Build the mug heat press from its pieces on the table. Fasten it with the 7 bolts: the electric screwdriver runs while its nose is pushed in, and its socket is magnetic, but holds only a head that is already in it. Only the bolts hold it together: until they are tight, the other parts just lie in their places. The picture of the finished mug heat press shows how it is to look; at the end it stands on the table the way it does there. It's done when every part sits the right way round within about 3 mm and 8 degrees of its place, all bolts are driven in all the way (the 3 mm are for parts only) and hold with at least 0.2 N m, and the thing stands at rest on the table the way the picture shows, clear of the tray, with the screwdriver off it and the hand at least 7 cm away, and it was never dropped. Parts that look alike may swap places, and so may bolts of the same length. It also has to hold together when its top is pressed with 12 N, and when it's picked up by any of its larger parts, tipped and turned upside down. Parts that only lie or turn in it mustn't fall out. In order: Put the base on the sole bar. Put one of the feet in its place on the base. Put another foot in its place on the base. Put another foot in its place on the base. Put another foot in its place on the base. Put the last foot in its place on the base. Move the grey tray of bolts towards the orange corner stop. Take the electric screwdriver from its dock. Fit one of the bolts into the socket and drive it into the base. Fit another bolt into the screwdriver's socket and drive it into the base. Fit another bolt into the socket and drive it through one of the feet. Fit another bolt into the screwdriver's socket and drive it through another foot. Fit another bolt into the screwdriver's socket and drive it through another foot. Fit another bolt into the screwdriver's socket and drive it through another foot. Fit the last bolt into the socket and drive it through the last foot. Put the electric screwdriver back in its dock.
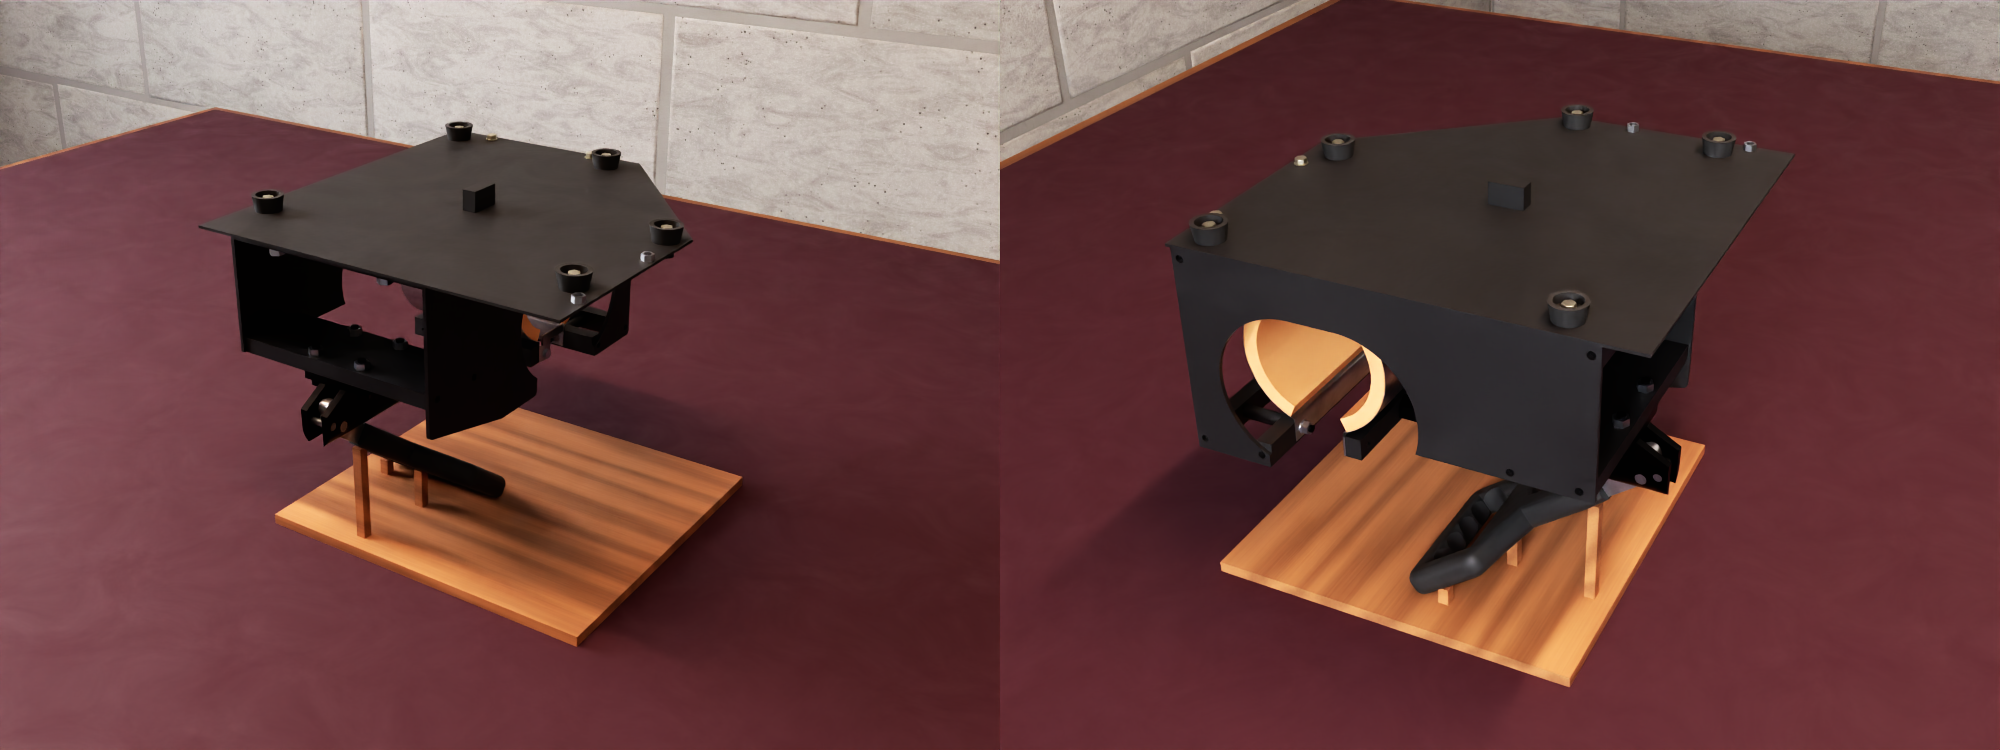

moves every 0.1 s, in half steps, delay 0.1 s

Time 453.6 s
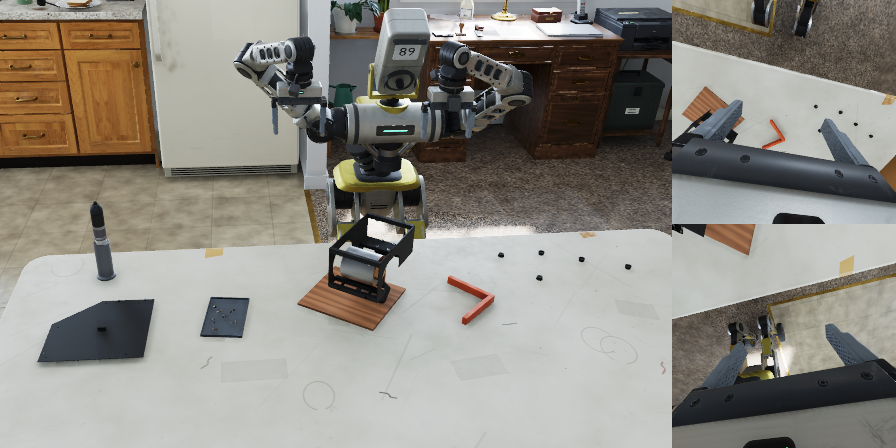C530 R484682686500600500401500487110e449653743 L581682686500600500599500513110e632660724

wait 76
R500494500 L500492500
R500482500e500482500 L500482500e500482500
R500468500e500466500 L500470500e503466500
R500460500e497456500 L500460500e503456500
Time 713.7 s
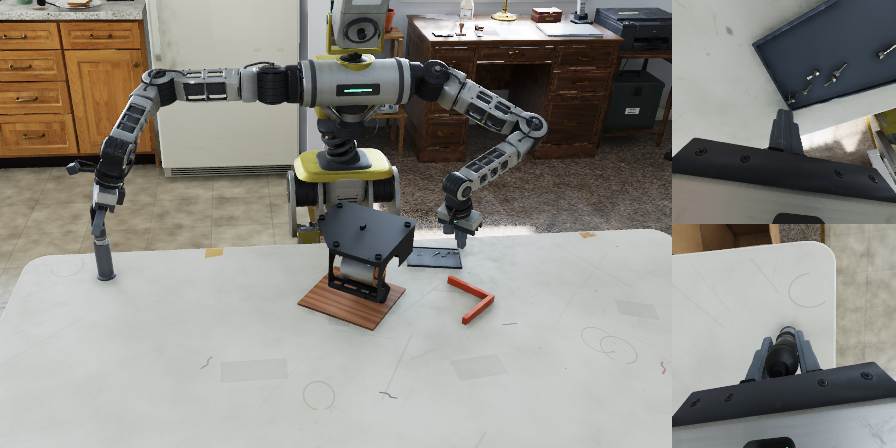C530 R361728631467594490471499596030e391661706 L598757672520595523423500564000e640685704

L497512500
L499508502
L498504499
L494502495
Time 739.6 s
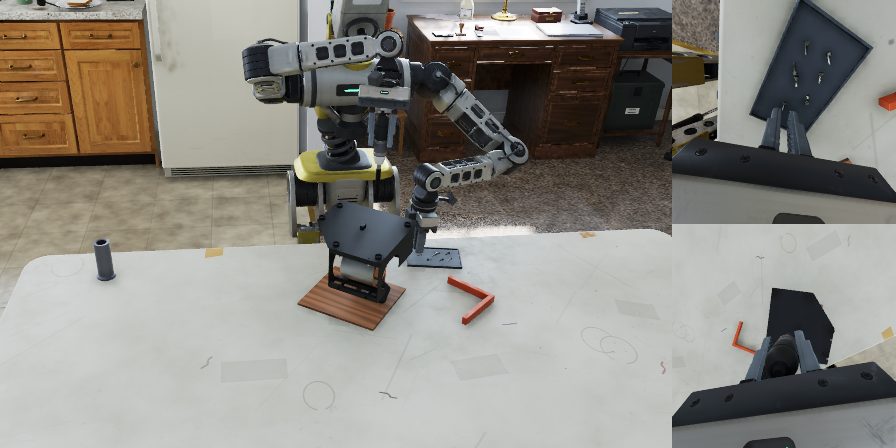C530 R532660616495594466401499514030e465624644 L567757664496600499520500402011e629702704

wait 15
L500508500500502500500
L500518503500506500500
L499520504500506500500
L497518503
L499512502
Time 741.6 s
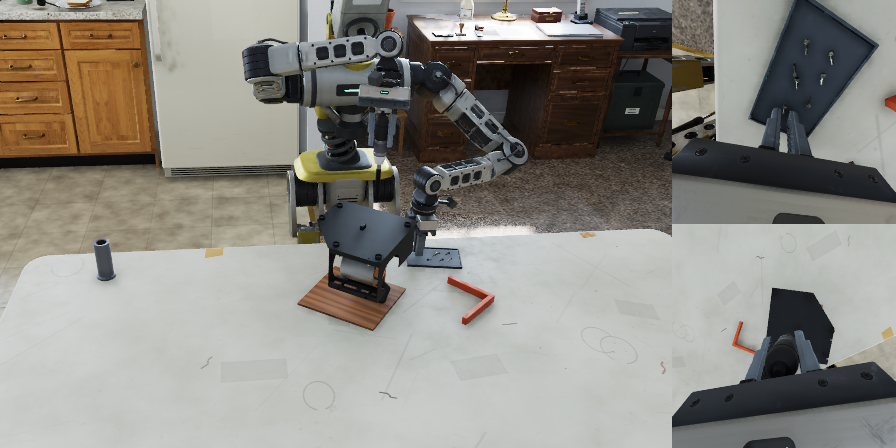C530 R532660616495594466401499514030e465624644 L567760664496600499517500402011e629703704

L500506500
hold
L500502500500500500489
hold
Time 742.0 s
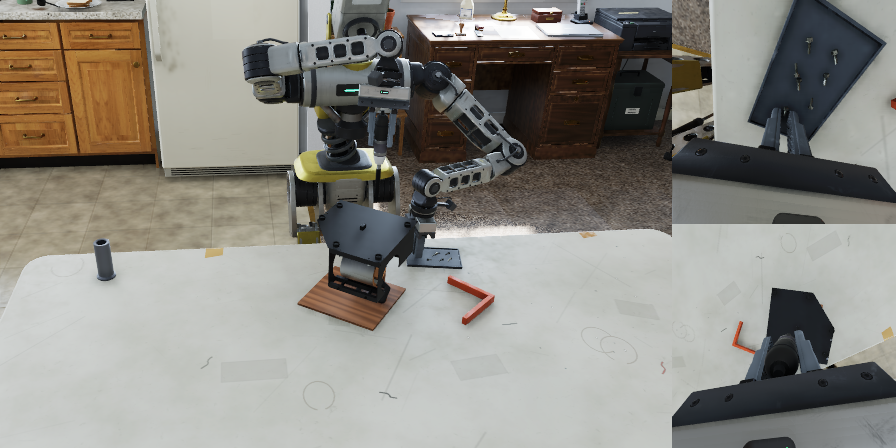C530 R532660617495594466401499514030e465624644 L566761665496600499517500401011e629704704

hold
hold
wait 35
L503490500
L503478500500502500500
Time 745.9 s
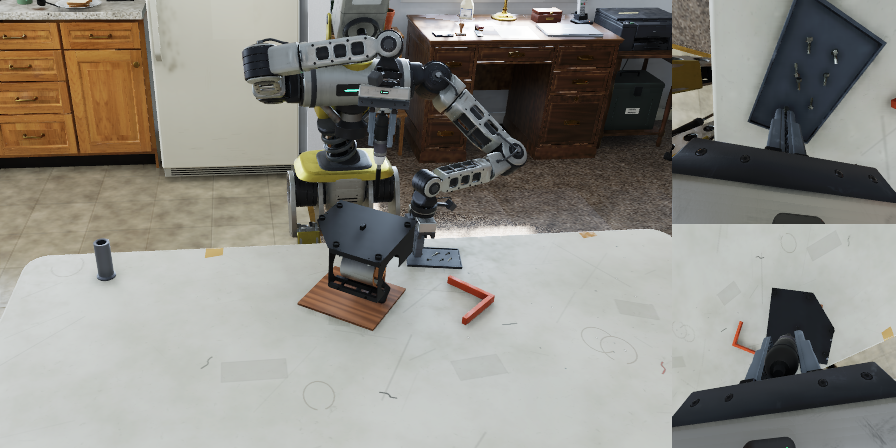C530 R532660617495594466401499514030e465624644 L566761665496600499517500401002e629704704

L498462496500516506500
L492450494500534513500
L489442485498554521500
L486438480494572529500
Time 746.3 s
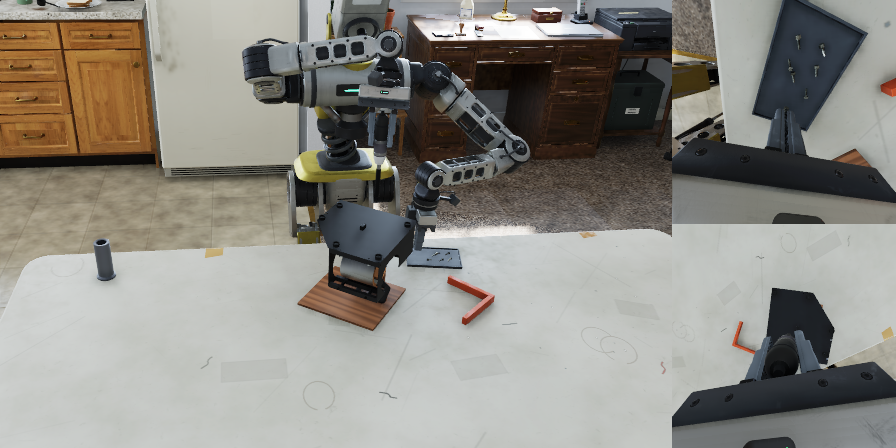C530 R532660616495594466401499514030e465624644 L566754664492600500505500400002e631700703

L485432477489580532500
L484430479483582535500
L484428479478582536500
L486428480472582536500
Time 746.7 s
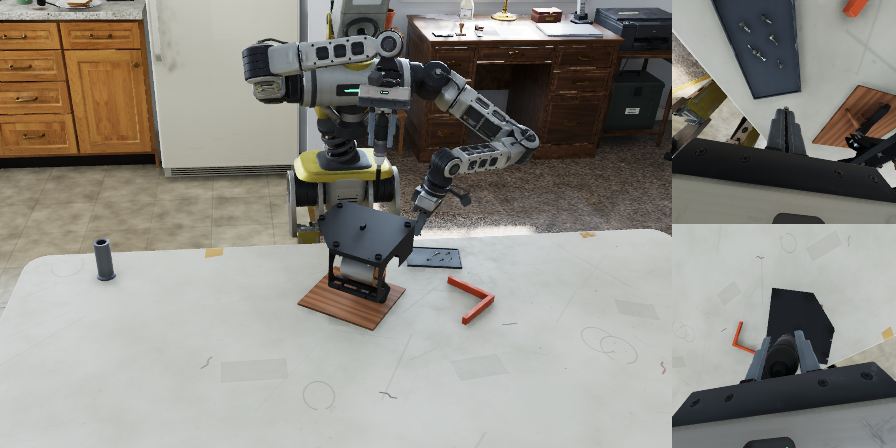C530 R532660616495594466401499514030e465624644 L563741660473596502458490410002e636693703

L483430483468580538500
L482432485463578537500
L481434479458574538500
L483438470454570539500
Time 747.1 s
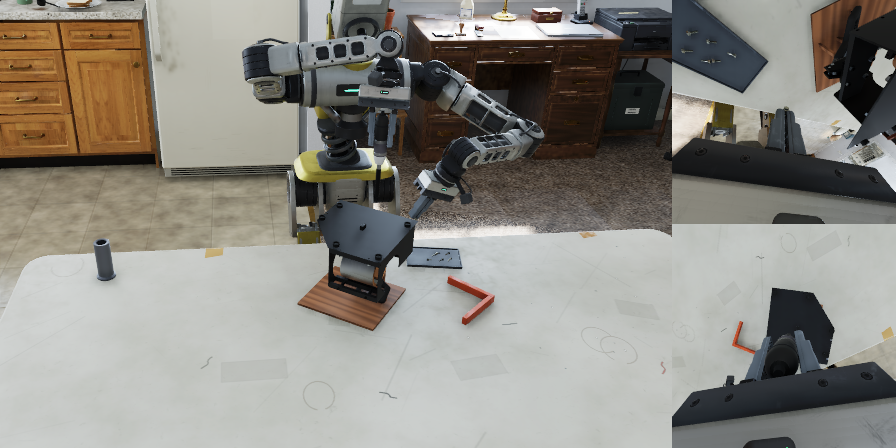C530 R532660616495594466401499514030e465624644 L559724656448585506421454460002e638689703

L483442465450568541500
L481448463447564541500
L479456459442560540500
L479462454438556542500
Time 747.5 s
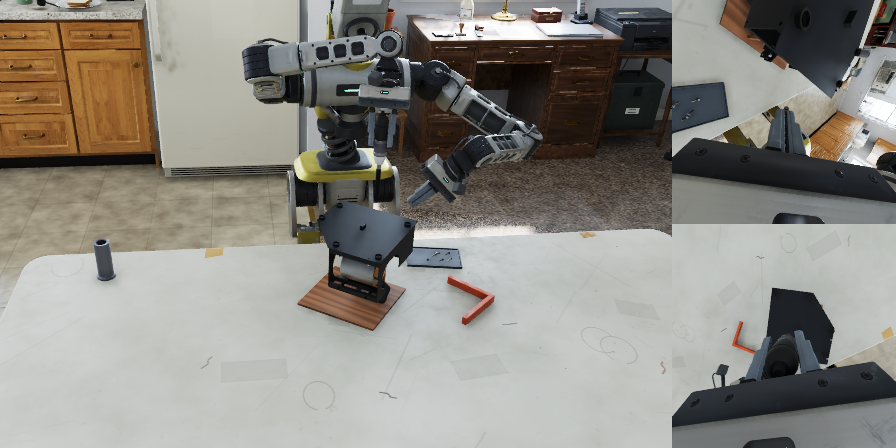C530 R532660616495594466401499514030e465624644 L556712648428569509434428521002e636690700

L480470446433552543500
L479476441430546543500
L475482437430542543500
L470486433427536543500
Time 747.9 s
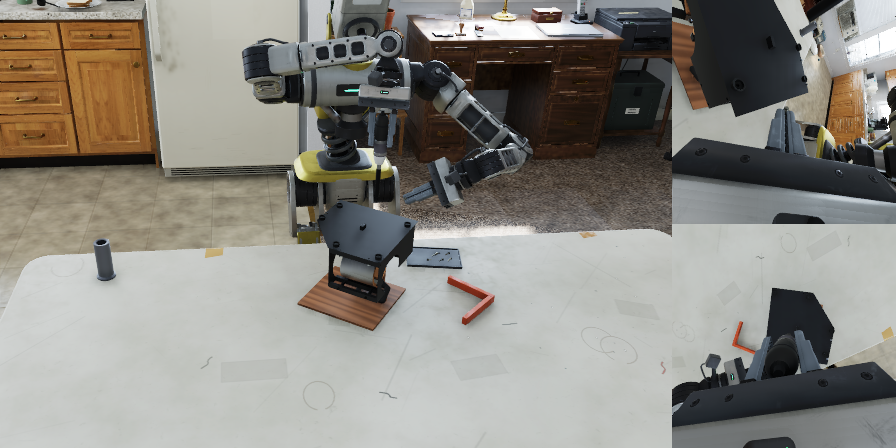C530 R532660616495594466401499514030e465624644 L551705637414549512474437573002e628697694

L465492433425530542500
L459494440430524540500
L451496456446516530500
L444498474463510519500
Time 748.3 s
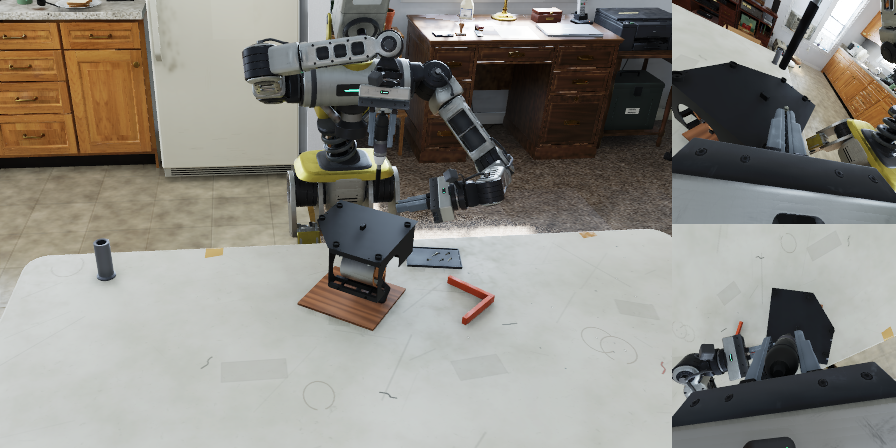C530 R532660616495594466401499514030e465624644 L544702623404526513508481598002e614703684

L451500490479504509500
L462502499492500504500
L480502502
L493500502
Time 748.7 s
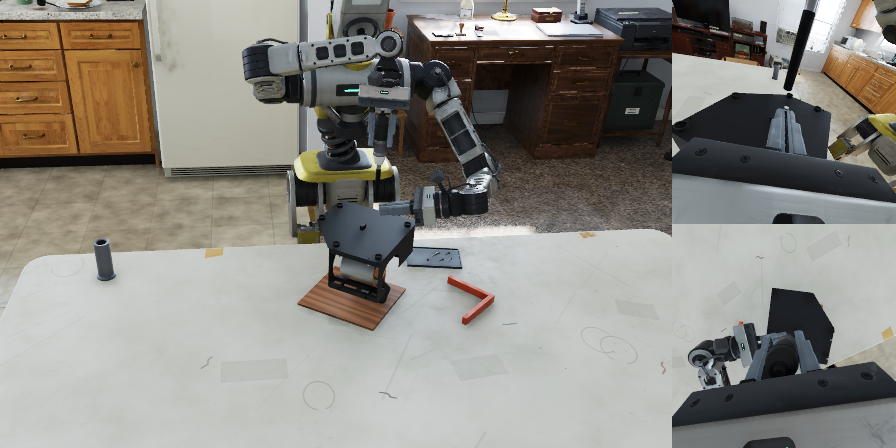C530 R532660616495594466401499514030e465624644 L534702620403520513514500599002e606706681

hold
hold
hold
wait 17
L498494499500500500508
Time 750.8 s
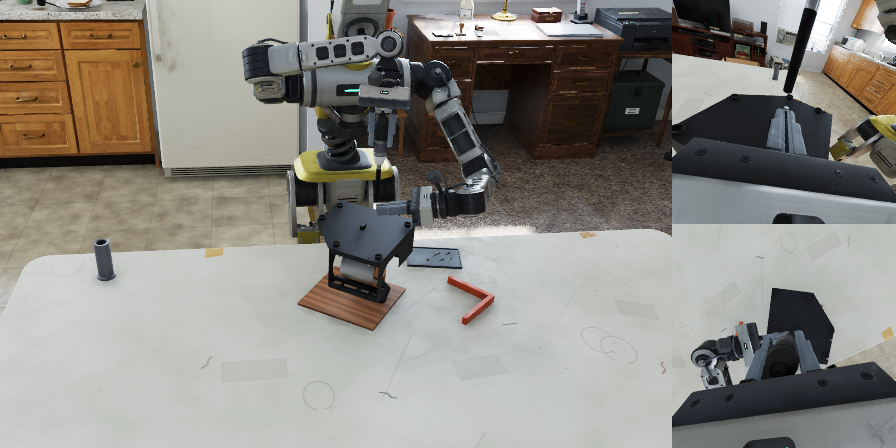C530 R532660616495594466401499514030e465624644 L533702620403520513513500599002e606706681

L495484496
L494478495
L495478496
L498478499
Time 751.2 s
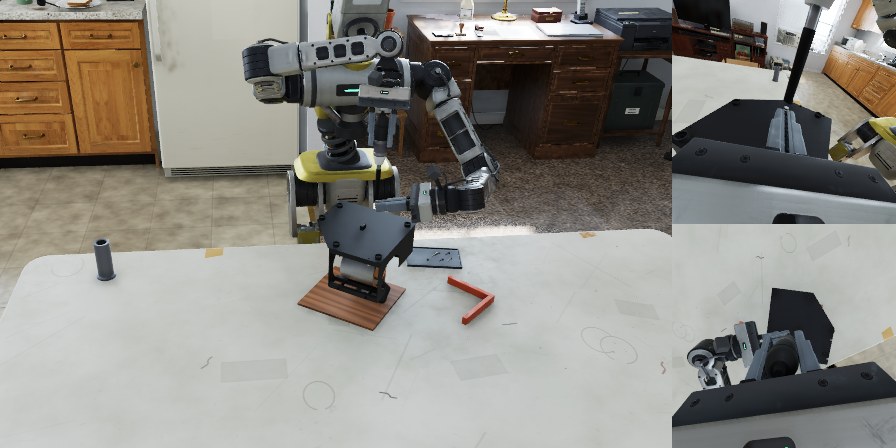C530 R532660616495594466401499514030e465624644 L532699619403520513514500599002e606705679

L503480500
L503484500
L500482500
L500482500501500508500
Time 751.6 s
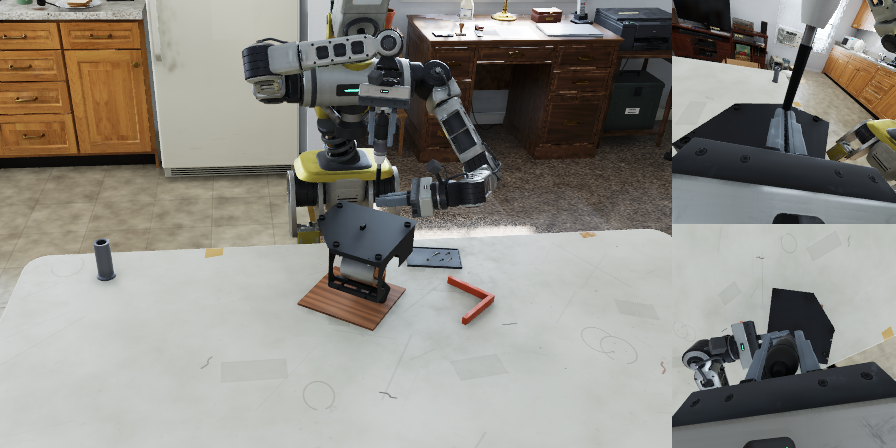C530 R532660617495594466401500514030e465624644 L532696619403521513513500599003e606703678

L497486500500500521500
L497488500501500530500
L497492500502502528500
L497492500502500523500
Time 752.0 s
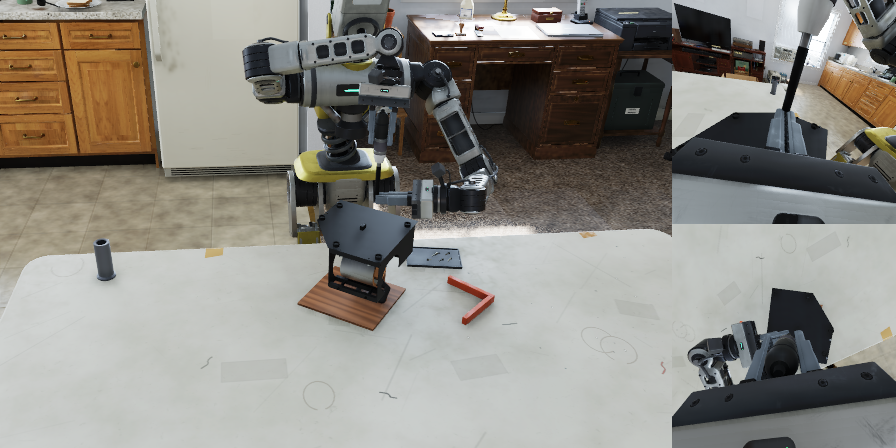C530 R532659617495594466401499513030e466624644 L532694619401507514514501599003e604706680

hold
L500496500500500506500
L499502502500500503508
L499504502
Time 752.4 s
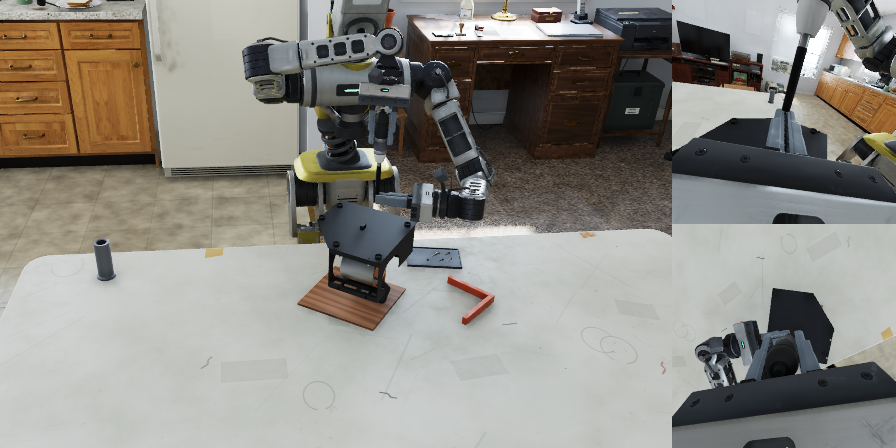C530 R533659617495594466401500513030e465624644 L532694619401500514514501599003e602708680

L500502500
L500500500
L500498500500500500508
hold
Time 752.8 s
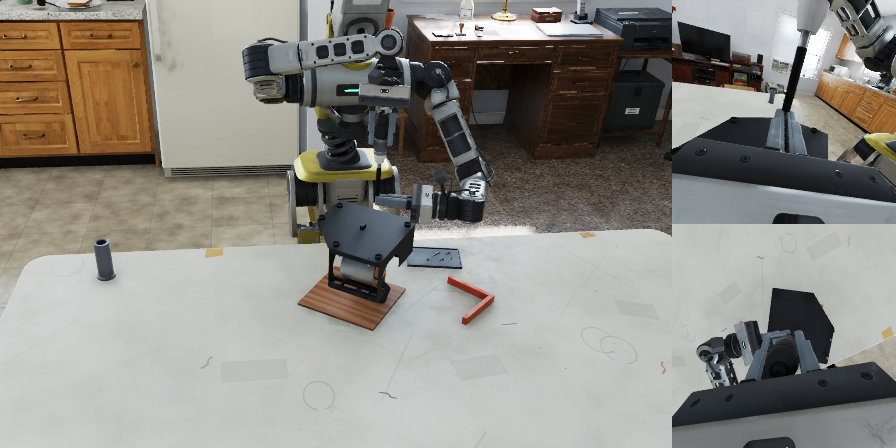C530 R533660617495594466401500514030e465624644 L532695619401499514514501599003e602708681

L500498500
hold
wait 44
L500498500500500503515
hold
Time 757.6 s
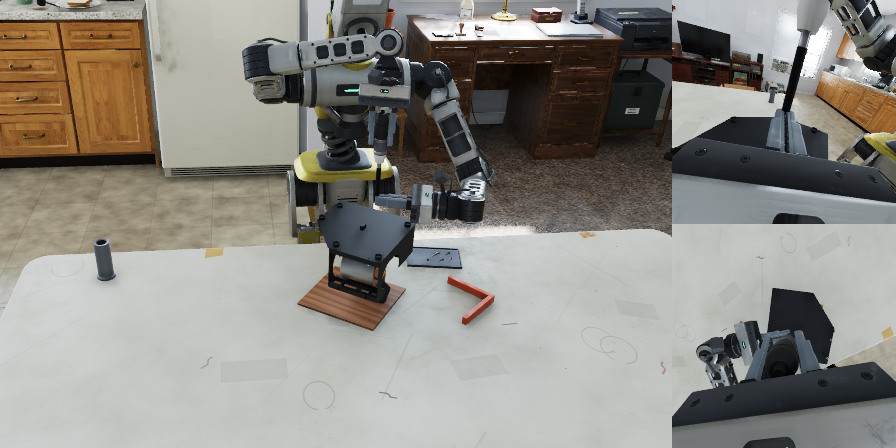C530 R532660617495594466401500514030e465624644 L532695619401500514514501599002e602708681

hold
hold
hold
hold
hold
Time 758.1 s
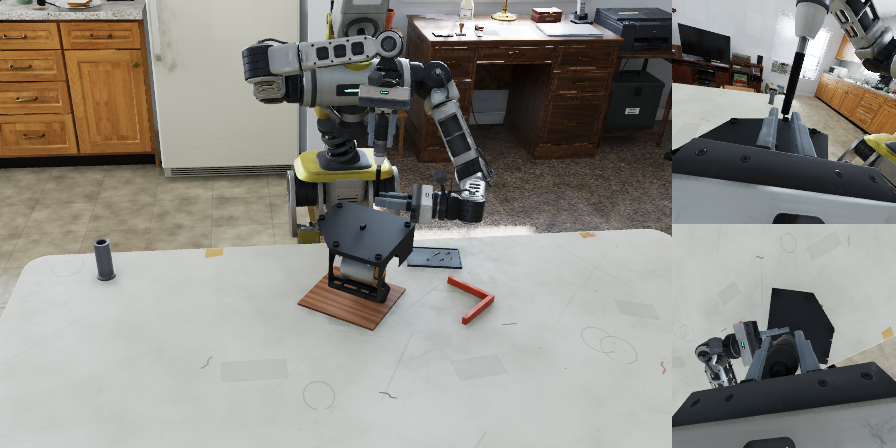C530 R532660616495594466401499514030e465624644 L532695619401499514514501599017e602708681

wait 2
L504500501
L511500499
R497500497 L527500499503500497500
R494502492500502500500 L545500499507500495500
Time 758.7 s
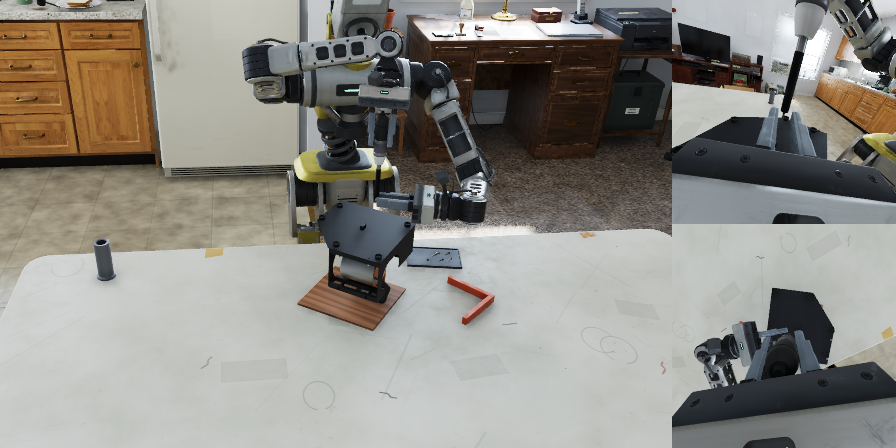C530 R532660616495594466401499514030e465624644 L533695619401499514514501599017e602708681

R484508481500506500500 L553504511523498485500
R473514467500510500500 L554508530547496472500
R458522451501514498500 L551510545568494460500
R448528438501518498500 L547508553577488455500
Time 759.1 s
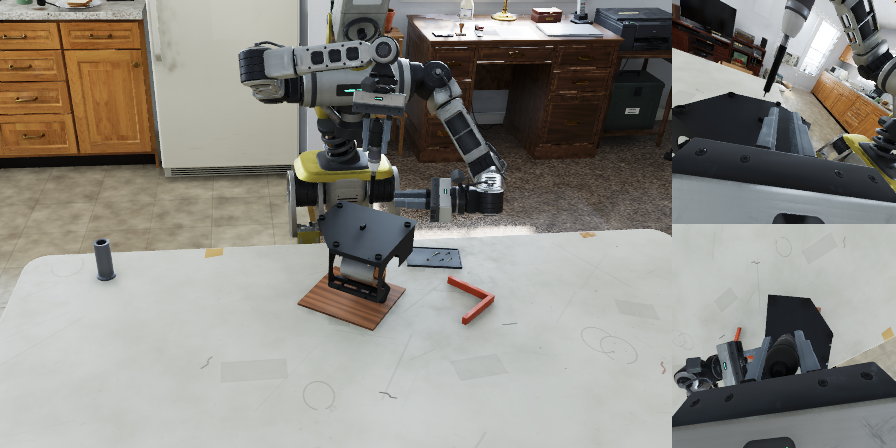C530 R528663611493594466402499519030e463626643 L545696623401510513510475596017e611706684

R443530434500520500500 L544508553578482454500
R446528436500520500500 L544510553578476454500
R453526447500516500500 L544516550578470454500
R461526456500512500500 L541522548576464454500
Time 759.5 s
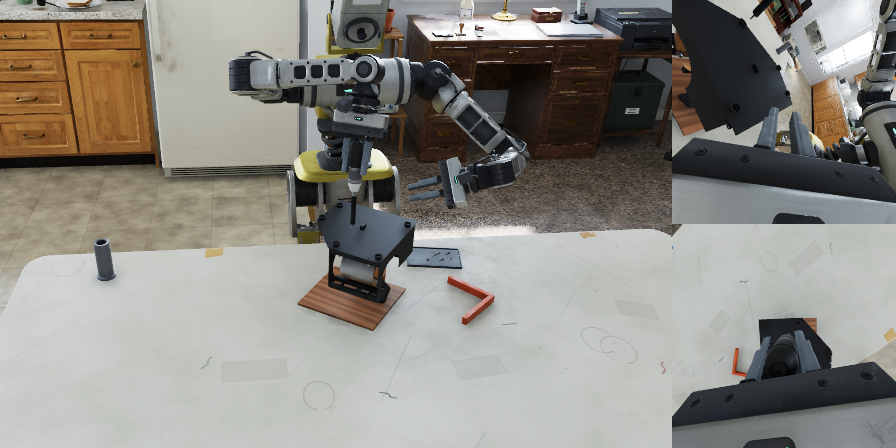C530 R517670597489594468405500533030e457630642 L554698635408536512480427566017e627698693

R473524470500510500500 L539530544571458456500
R483524480 L537536539569454456500
R492516491498502499500 L537542534566448456500
R495508496 L535548530563444456500
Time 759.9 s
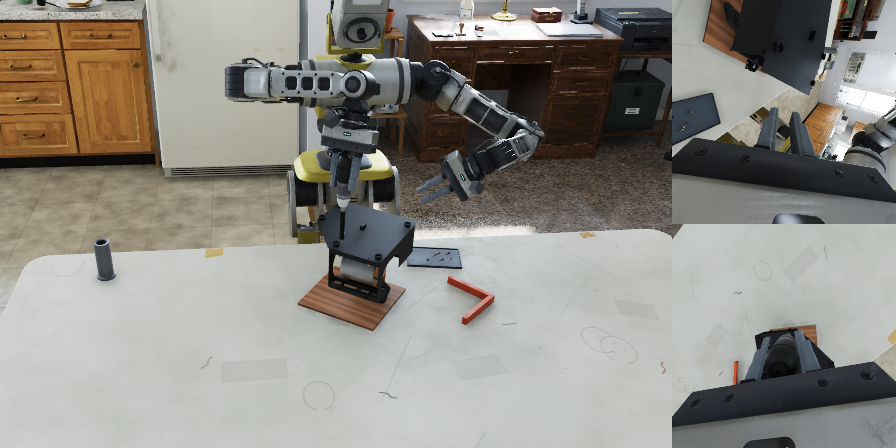C530 R511675591487594469408500538030e455634641 L562705644420560509441420510017e637688701

L531554529560440457500
R502498501 L528558526555436457497
L525562523550432459507
L526566522545428459500
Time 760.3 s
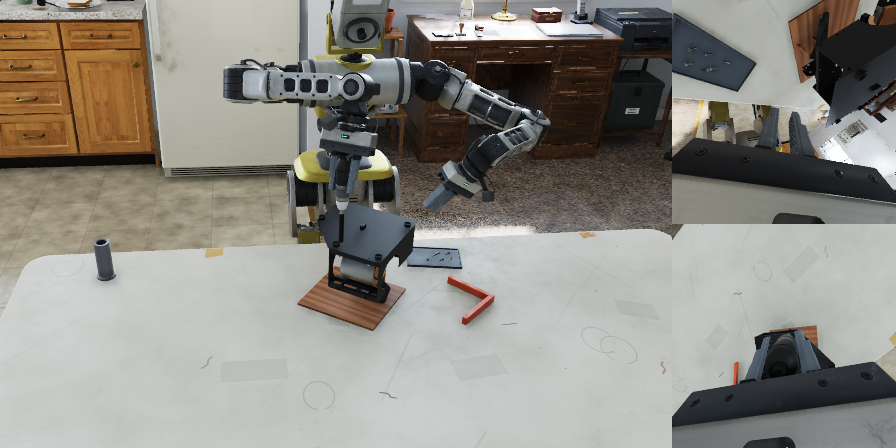C530 R511676591488594469408501538030e454635641 L569717649439579507429450450014e641682705

L526568519540424458500
L524568518536420460500
L523568517529418462500
L523570519524416462497
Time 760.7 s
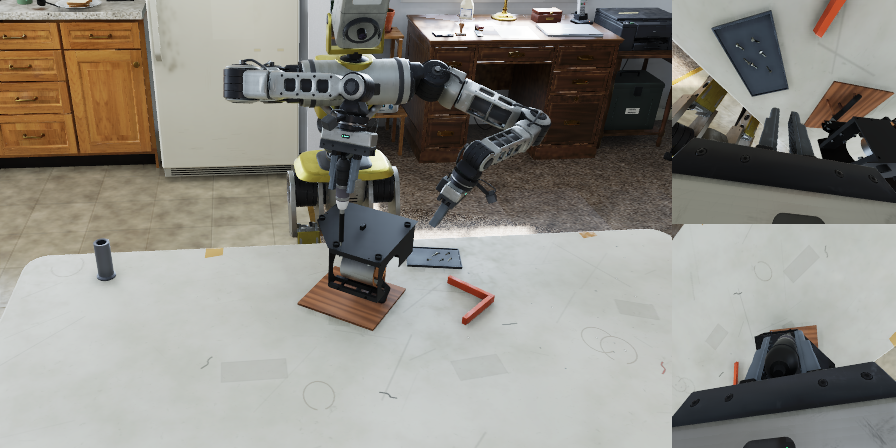C530 R511676591488594469408501538030e454635641 L574732653462592503463488408014e642681706

L523570519518416463500
L520570520514416465500
L516566516507428470500
L512560510502444476500
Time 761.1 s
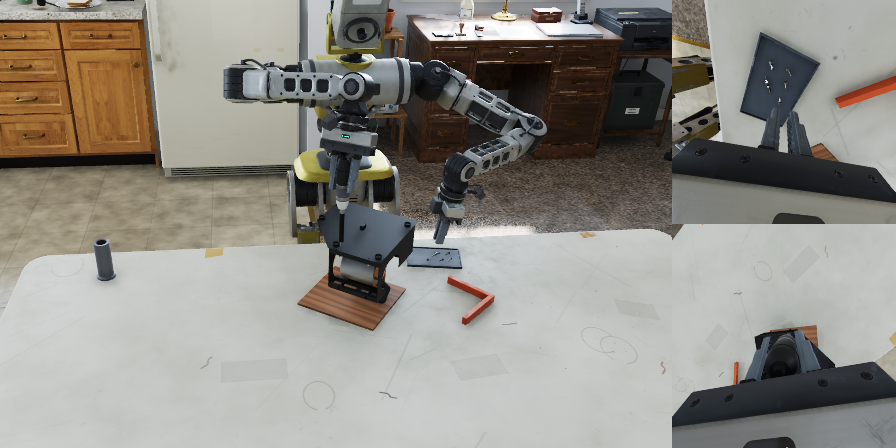C530 R511676591488594469408501538030e454635641 L579747657487599500522503402011e640686706

L509548505500462484500
L505536504501480493500
L502520501
L500508500
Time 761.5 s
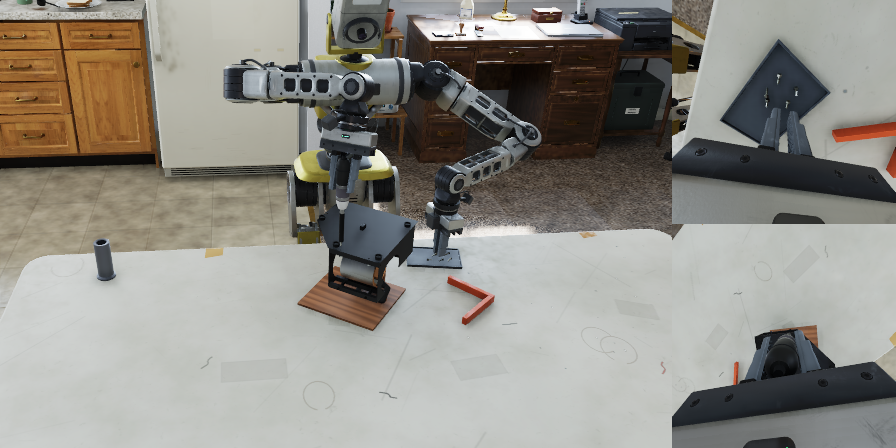C530 R511676591488594469408501538030e454635641 L580756659497600499544500410011e637692705

hold
hold
hold
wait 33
R499502502 L500504500500502500500
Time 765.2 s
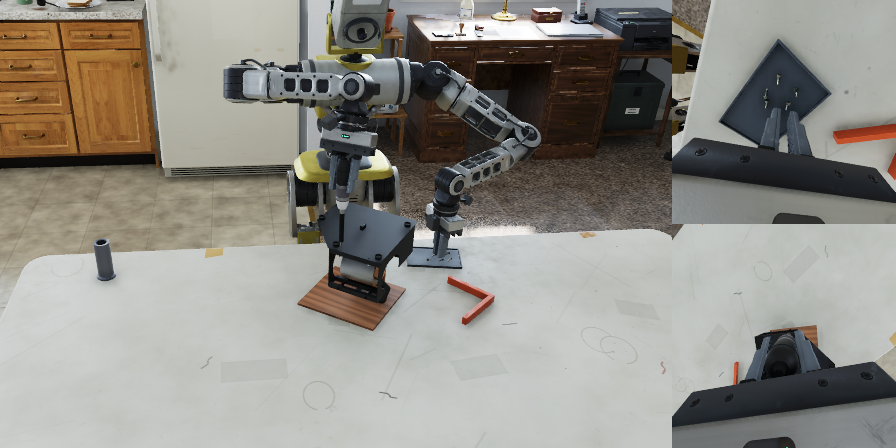C530 R511676591488594469408501538030e454635641 L580757658497600499544500410011e637692705

R499510504 L501514498500506500500
R499514504 L501520498500510500500
R499512504 L501520498
R500510503 L501514498
